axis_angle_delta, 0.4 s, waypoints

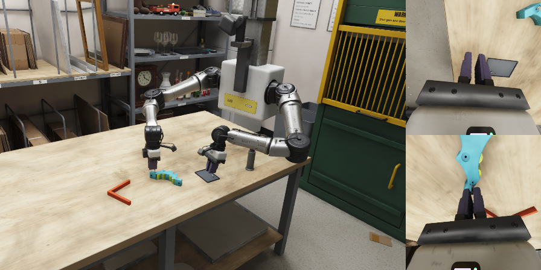R 599 -134 69, 0 0 -100, 50 87 0, 6. L 487 134 118, 21 -7 -98, -29 -96 0, 11. Base. Camera 1541 885 834, -73 -56 -39, -63 77 7

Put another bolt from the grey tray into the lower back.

right position: 0.2 0.1 -0.4; rotation: 0.55 0.83 0.03 1.9; gripper: 0.0
base: 0.0 -0.1 0.0
